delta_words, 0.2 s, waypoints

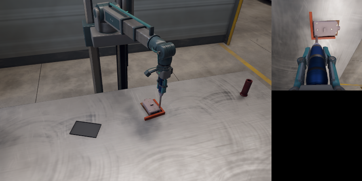R 147 704 924, -1 100 2, -42 -2 91, 33. Base. Camera 888, 1 62 79, 100 -1 0

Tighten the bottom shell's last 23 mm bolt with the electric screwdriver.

R right 1 down 9 near 2 tipright 1 close 32 B500500500
